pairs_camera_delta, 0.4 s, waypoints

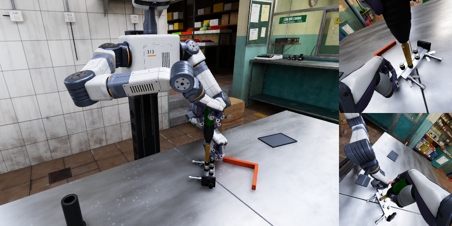R 133 44 712, 3 89 45, 93 -18 31, 23, tips 16 30 124, 25 64 125, 6 71 126, -10 43 56, -22 41 50. L 173 190 815, -14 98 13, -76 -19 63, 0, tips 18 -44 101, 20 -51 104, 7 -45 62, -10 -43 56, -21 -41 51. Camera 474, -2 -94 -35

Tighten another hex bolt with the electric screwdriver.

R: position x=+1 y=+7 z=+0 rotation rx=+0.3 ry=-0.1 rz=+0.2 grip=-15 thumb thumb_x=+2 thumb_y=+27 thumb_z=-11 index index_x=-2 index_y=-10 index_z=-3 middle middle_x=+0 middle_y=-18 middle_z=-7 ring ring_x=+0 ring_y=+0 ring_z=+0 little little_x=+0 little_y=+0 little_z=+0 | L: position x=+0 y=+15 z=+8 rotation rx=+1.2 ry=-0.2 rz=+0.3 grip=+1 thumb thumb_x=+0 thumb_y=-2 thumb_z=+2 index index_x=+0 index_y=+4 index_z=+1 middle middle_x=+0 middle_y=+0 middle_z=+1 ring ring_x=+0 ring_y=+0 ring_z=+0 little little_x=+0 little_y=+0 little_z=+0
